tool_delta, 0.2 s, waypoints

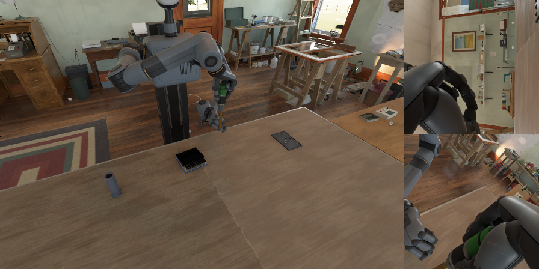R 79 372 762, -1 100 3, 71 -1 71, 26, tips 17 18 124, 25 60 125, 6 61 124, -14 42 56. L 115 597 825, 79 37 -49, 28 50 82, 0, tips 17 -39 107, 24 -51 109, 6 -44 69, -13 -42 61. Base. Camera 722, -1 60 80, 100 2 0

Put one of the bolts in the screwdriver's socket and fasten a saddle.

R500500499500500500486t503530492i500487495m500484492r500500500 L518464477510485500500t501497499i500504498m500500501r500500500 B500500500
